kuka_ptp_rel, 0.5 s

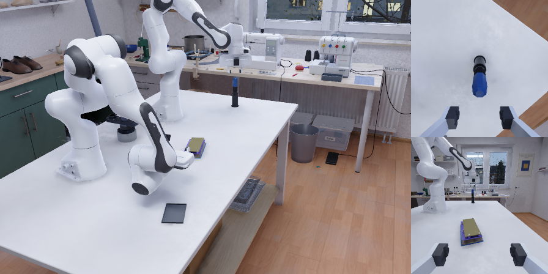R joints -30 33 14 139 73 93 11, 440 -237 897, 0 99 14, 100 0 -1, 80. L joints 13 -24 -63 148 -29 48 -87, 346 675 988, 0 -1 -100, 87 49 0, 52. Camera 1158 -1452 1587, -40 82 -42, 90 42 -2

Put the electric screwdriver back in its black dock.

END
